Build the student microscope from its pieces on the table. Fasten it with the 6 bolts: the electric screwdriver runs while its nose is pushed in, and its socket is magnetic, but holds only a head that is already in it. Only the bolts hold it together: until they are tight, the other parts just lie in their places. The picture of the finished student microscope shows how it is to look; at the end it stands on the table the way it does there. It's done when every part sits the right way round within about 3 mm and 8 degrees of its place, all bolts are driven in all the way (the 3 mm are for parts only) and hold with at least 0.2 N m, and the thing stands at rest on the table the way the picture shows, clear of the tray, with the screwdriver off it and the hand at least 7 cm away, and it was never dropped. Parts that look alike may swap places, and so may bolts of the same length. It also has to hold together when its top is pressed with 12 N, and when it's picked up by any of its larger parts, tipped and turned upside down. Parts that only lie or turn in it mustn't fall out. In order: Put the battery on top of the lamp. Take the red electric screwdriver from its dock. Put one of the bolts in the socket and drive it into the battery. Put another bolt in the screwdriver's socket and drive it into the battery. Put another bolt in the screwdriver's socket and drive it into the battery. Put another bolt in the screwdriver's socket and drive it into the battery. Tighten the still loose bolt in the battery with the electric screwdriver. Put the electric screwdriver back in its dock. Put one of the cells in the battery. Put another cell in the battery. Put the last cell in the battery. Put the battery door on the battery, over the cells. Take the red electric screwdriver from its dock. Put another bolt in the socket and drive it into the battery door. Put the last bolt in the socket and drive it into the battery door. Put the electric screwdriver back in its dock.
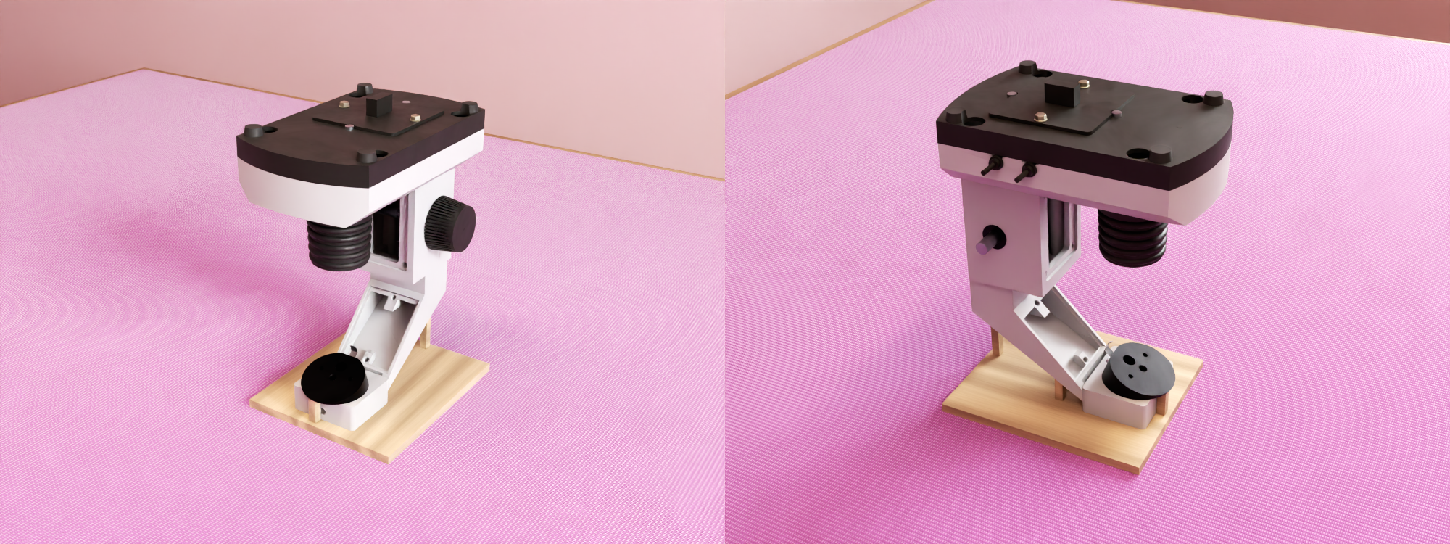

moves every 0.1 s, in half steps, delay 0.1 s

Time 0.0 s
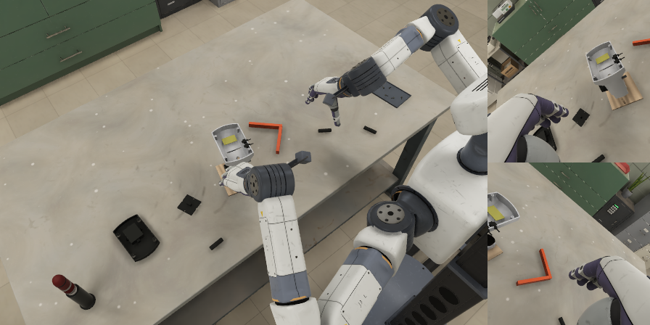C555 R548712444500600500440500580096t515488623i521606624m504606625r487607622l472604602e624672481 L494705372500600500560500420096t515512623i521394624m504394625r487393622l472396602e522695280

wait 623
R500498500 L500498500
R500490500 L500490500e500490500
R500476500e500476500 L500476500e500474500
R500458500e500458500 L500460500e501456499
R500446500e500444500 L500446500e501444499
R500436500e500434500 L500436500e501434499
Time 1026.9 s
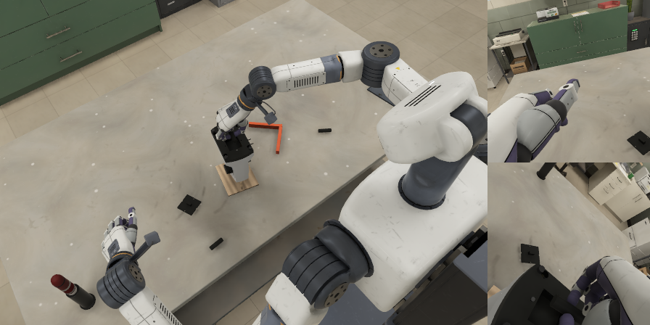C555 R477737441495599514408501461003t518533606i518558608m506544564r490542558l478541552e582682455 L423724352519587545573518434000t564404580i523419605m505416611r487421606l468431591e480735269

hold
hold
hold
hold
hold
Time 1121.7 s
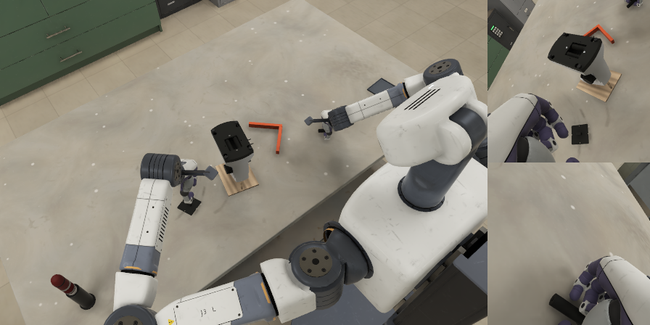C555 R564793490500600500498500600014t517526606i517567607m506543574r490540566l478539559e635700457 L455719382501599484492484402014t517474606i517433608m507456574r490460566l479461559e444680286

Rt500505500i500496501
R500502500
Ri500495501
Ri500495500
Rt500501500i500495500
Rt500498500i501495500
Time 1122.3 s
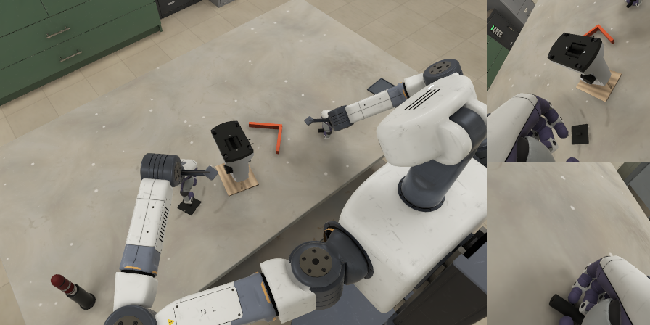C555 R564793491500600500498500600006t517531606i518561608m506543574r490540566l478539559e635700457 L455719382501599484492484402014t517474606i517433608m507456574r490460566l479461559e444680286

Rt500498500i500500501
Rt500502499i500498499m500500499
Rt500504499i500497499m500500497r500500497l501500497
hold
Rt501503499i501497499m500500497r500500497
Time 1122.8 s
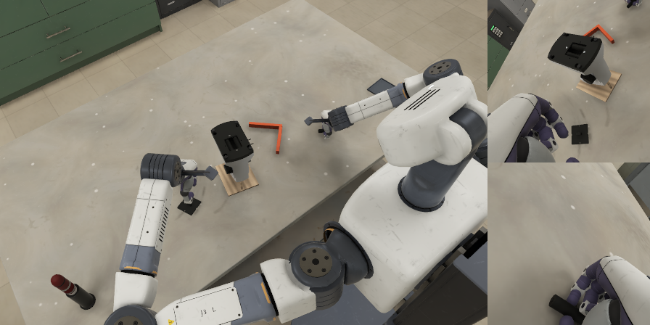C555 R564793490500600500498500600003t517532606i518558607m506543572r490540564l479539558e635700457 L455719382501599484492484402014t517474606i517433608m507456574r490460566l479461559e444680286

Rt501503499i501496499m500500497r500500497l500500498
R500500500m500500497l500500498
R500496500t500503499m500500497r500500497l500500498
R499490501m500500497r500501498l500501498
R499484501m500500497r500501498
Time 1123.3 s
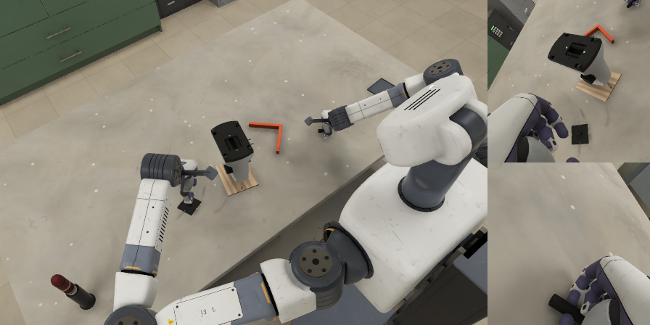C555 R564793490500600500498500600003t518533606i519558608m506543568r490540560l479539554e635700457 L455719382501599484492484402014t517474606i517433608m507456574r490460566l479461559e444680286

R499478501l500501498
R500476500m500501498r500501499e506482503
R500478500l500501499
Rr499501499
Rr499501499
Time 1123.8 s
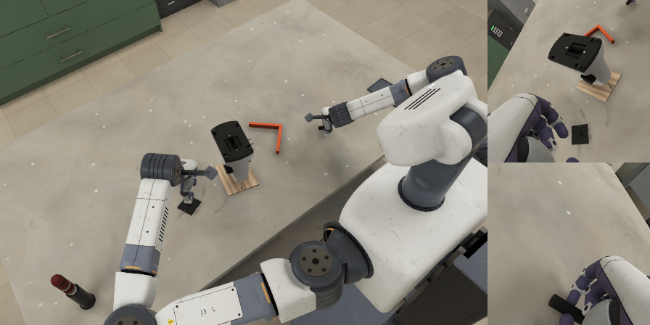C555 R564788490500600500498500600003t518533606i519558608m506544565r490541558l478541552e636697458 L455719382501599484492484402014t517474606i517433608m507456574r490460566l479461559e444680286

R500500500
hold
Rr500501500
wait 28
Ri500496498
hold
hold
hold
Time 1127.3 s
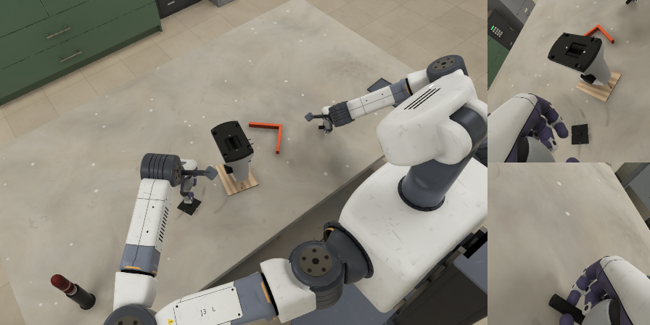C555 R564788490500600500498500600003t518533606i518558608m506544565r490542558l478541552e636697458 L455719382501599484492484402014t517474606i517433608m507456574r490460566l479461559e444680286

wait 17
R499492499500496500500
R496480496500490500500
R485460492499476499500
R472444486497460497500
R458430478497448497500
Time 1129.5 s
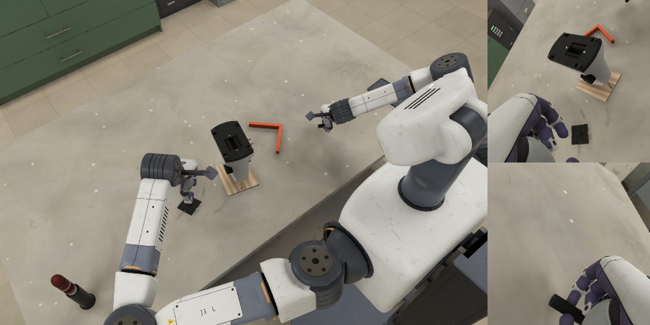C555 R562781489501600499484501599003t518533606i518558608m506544565r490542558l478541552e639693458 L455719382501599484492484402014t517474606i517433608m507456574r490460566l479461559e444680286

R443422468496444499500e506454505
R433420461496444499500
R426422457496448499500
R421428453496452499500
R418432453494454500500e460464512
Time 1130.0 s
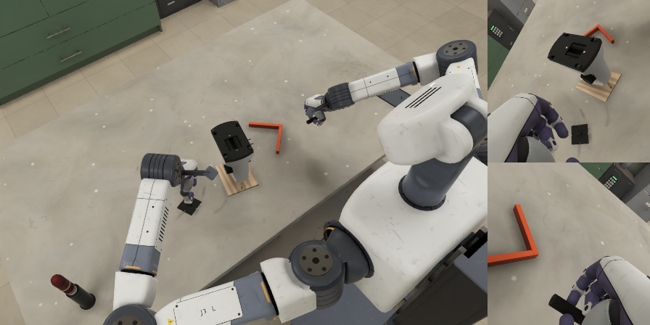C555 R546763480503600497443504582003t518533606i518558608m506544565r490542558l478541552e637684460 L455719382501599484492484402014t517474606i517433608m507456574r490460566l479461559e444680286

R415436451494456500500
R414438452494456500500
R414440449494458500500
R411442449494458500500
R411444449493458502500e431470505
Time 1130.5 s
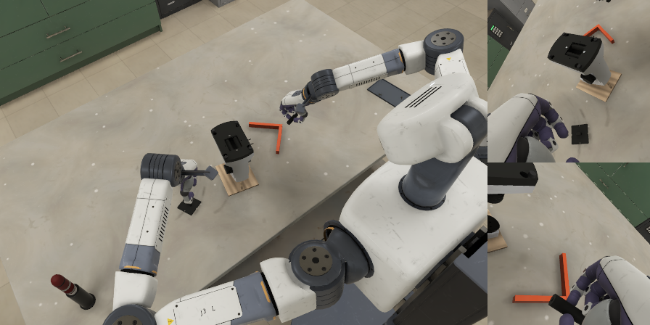C555 R525748468505600494418507556003t518533606i518558608m506544565r490542558l478541552e624677462 L455719382501599484492484402014t517474606i517433608m507456574r490460566l479461559e444679286

R411448449493456502500 Le499506501
R408450447493456502500e426478498
R409460442493454502500
R405458444493452505500
R405468444492448506500
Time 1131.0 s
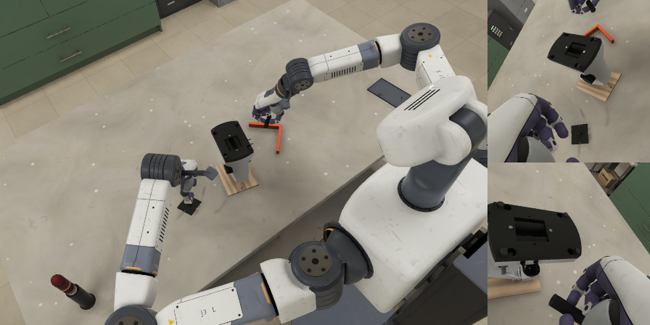C555 R503737455506599491403508522003t518533606i518558608m506544565r490542558l478541552e605673462 L455719382501599484492484402014t517474606i517433608m507456574r490460566l479461559e444681286

R408480444492446506500e410522483
R412492445492442506500
R422502452490440508500
R437514459490442508500
R457522472493454507500
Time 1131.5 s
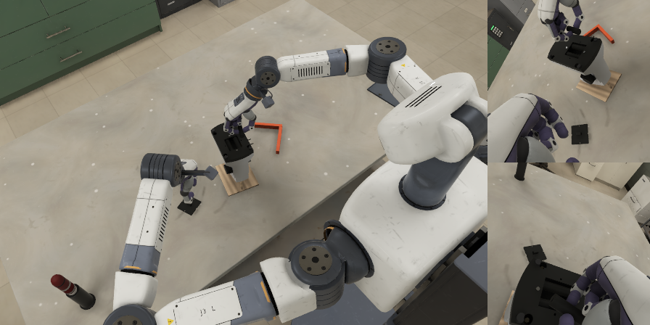C555 R483735443507599486403503474003t518533606i518558608m506544565r490542558l478541552e584682456 L455719382501599484492484402014t517474606i517433608m507456574r490460566l479461559e444680286

R475528483497472506500
R488526492499486504500t499502499
R496514496
hold
Rt500502499
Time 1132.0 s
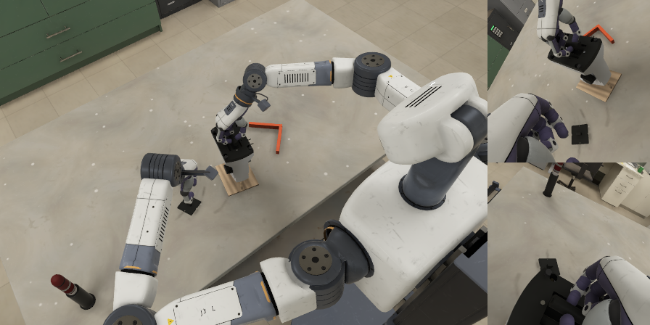C555 R480740440506599485408500461003t517533606i518558608m506544565r490542558l478541552e579687453 L455719382501599484492484402014t517474606i517433608m507456574r490460566l479461559e444680286

hold
hold
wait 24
Rt501502499
hold
hold
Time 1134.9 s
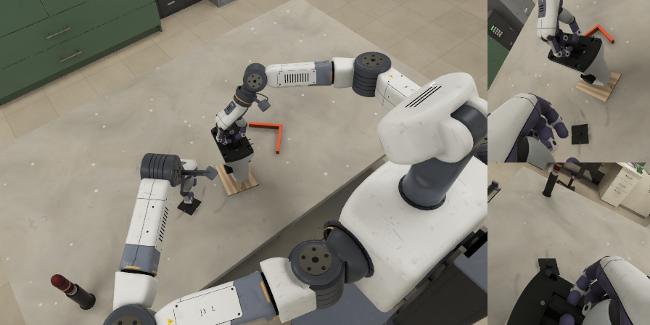C555 R480740440506599485408500461003t518533607i518558608m506544565r490542558l478541552e579687453 L455719382501599484492484402014t517474606i517433608m507456574r490460566l479461559e444680286

hold
hold
Rt500502499
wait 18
Rt499502499
hold
hold
Rt500502499
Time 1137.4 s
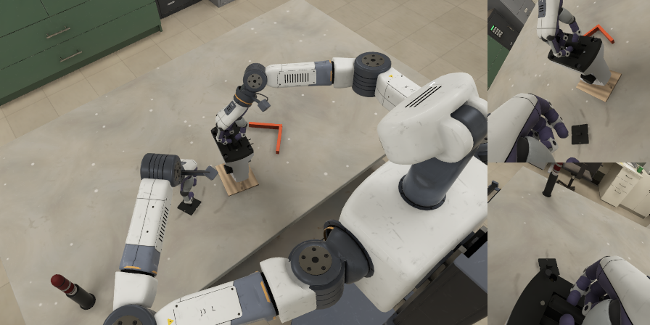C555 R480740440506599485408500461003t517533607i518558608m506544565r490542558l478541552e579687453 L455719382501599484492484402014t517474606i517433608m507456574r490460566l479461559e444680286

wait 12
R499504501500502500500
R499510501501506499500
R499516501501508499500
R500520500501508499500
R500518503504508501500
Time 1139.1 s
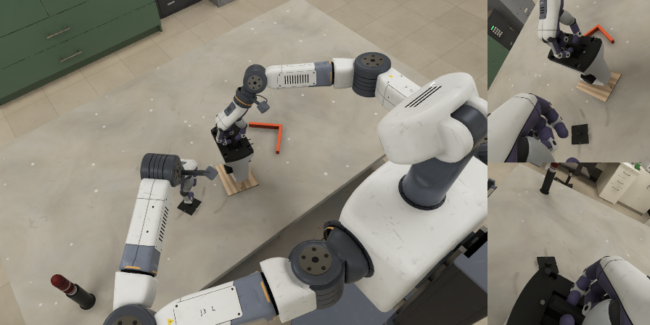C555 R479742440506599486406501465003t517533607i518558608m506544565r490542558l478541552e579688453 L455719382501599484492484402014t517474606i517433608m507456574r490460566l479461559e444680286

R499512504507504504500
R497504503510502504500e504488504
R499500501510500504500
R500498500509500502500
Rt501502499
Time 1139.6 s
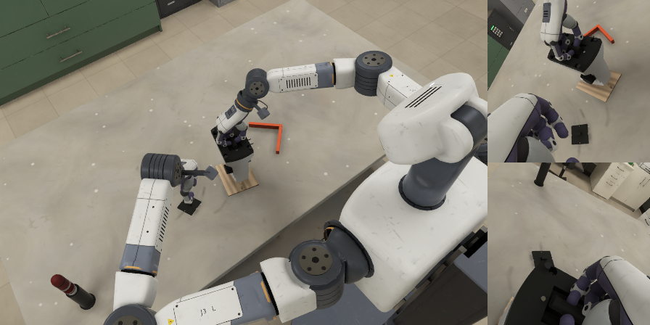C555 R479743441504600492405501467003t517533607i518558608m506544565r490542558l478541552e581686454 L455719382501599484492484402014t517474606i517433608m507456574r490460566l479461559e444680286

R500500500501500501500
hold
R500500500
hold
hold
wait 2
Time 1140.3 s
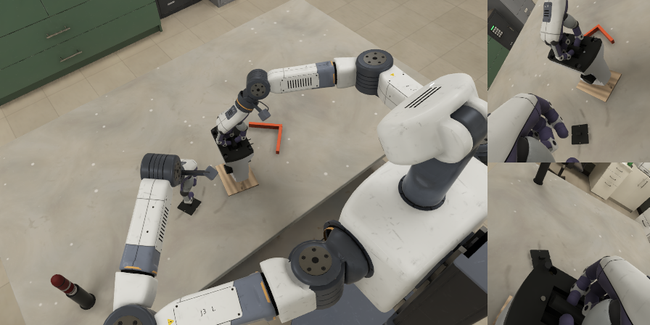C555 R479743441503600493405500467003t518533607i518558608m506544565r490542558l478541552e581686454 L455719382501599484492484402014t517474606i517433608m507456574r490460566l479461559e444680286

hold
Ri501497498
Rt500501500i500499500
Rt500498500i500502500
Rt500497501i499503500
hold
Rt500499500i500501500
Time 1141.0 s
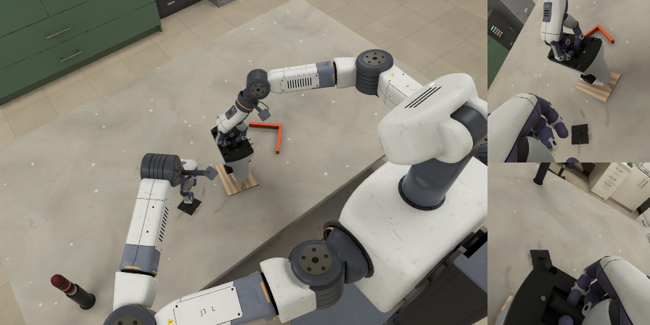C555 R479743441503600493405500467007t518531607i518561608m506544565r490542558l478541552e581686454 L455719382501599484492484402014t517474606i517433608m507456574r490460566l479461559e444680286

Rt500498500i500503500m500500502r500499502l500499501
Rt500498499
Rt500499499m500499504r500499502l500500502
Rr500500502l500500502
Rt500499500i500503500m500499504r500500502l501499503
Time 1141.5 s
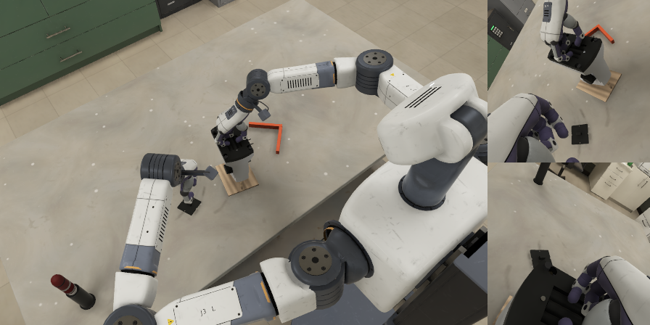C555 R479743441503600493405500467010t518529606i518563608m506543568r490541560l478541554e581686454 L455719382501599484492484402014t517474606i517433608m507456574r490460566l479461559e444680286

R500498500i499503500m500500504r500500502l501498503
R500494500t499497500i499504500m500500504r500500502l501499503
R500486500r500500502l500499502
R499480499m500500502r500500502l500500502
R500474500r500500502l500500502
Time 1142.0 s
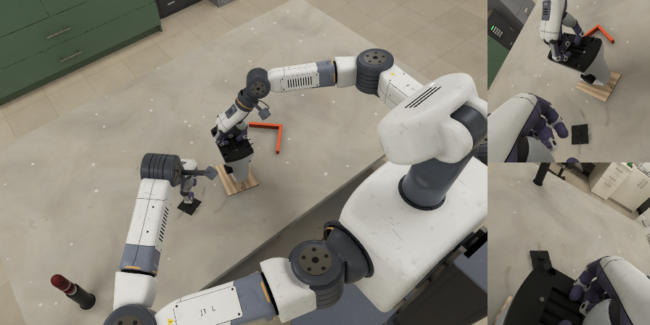C555 R479741441503600493405500467014t517526606i517568608m506543573r490541563l478539558e581685455 L455719382501599484492484402014t517474606i517433608m507456574r490460566l479461559e444680286

R500476500r500500502
R500484500
Rr500499501
hold
Rr500499501
hold
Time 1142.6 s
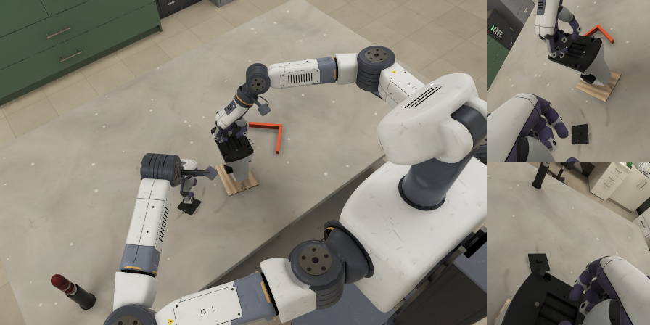C555 R479738441503600493405500467015t517526606i517568608m506543574r490540566l478539559e581684455 L455719382501599484492484402015t517475606i517432608m507456574r490460566l479461559e444680286

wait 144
Lt500502501i500498500
hold
hold
hold
hold
hold
hold
hold
hold
hold
hold
hold
hold
hold
hold
hold
hold
hold
hold
hold
hold
hold
hold
hold
hold
hold
hold
hold
hold
R503496503501504499500 L499502501501496499500
R512486505500512497500 L496508504501486496500
R533472511500524494500e533460517 L491524510503476494500
R565464518500534492500 L480548519504464493500e500514503
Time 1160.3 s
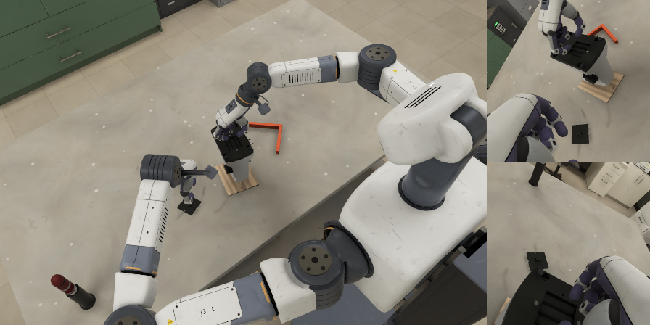C555 R481736442504600493403502474015t517526606i517568608m506543574r490540566l478539559e584681456 L454720383504599485499485401017t517476607i517431608m507456574r490460566l479461559e444680285

R592464526501538490500e587440529 L473570530505458491500
R609470531501538490500 L469588537505456494500e497532519
R612470534501534490500e604452521 L470590543506458497500
R614474532501532490500 L473594545504460498500
R615480531500530492500 L473600545506462500500
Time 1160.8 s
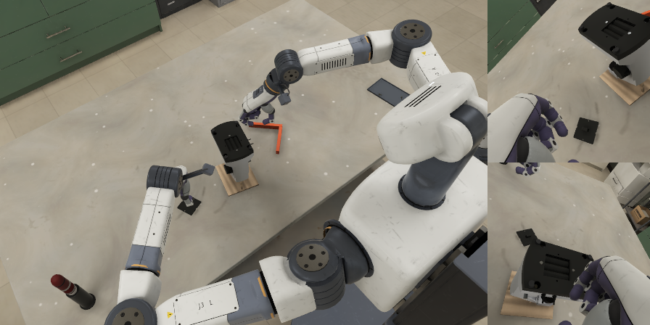C555 R506728449509599492401510504015t517526606i517568608m506543574r490540566l478539559e607669462 L448740392513599492532488406017t517476607i517431608m507456574r490460566l479461559e444686290

R614480532500528492500 L471600547504462501500
R614480535500526492500e606480493 L468600547506460503500
R611482532500526492500 L473594548506458503500e500552554
R609480531500528492500 L474592549507456504500
R611478532500528492500 L474590549507452507500
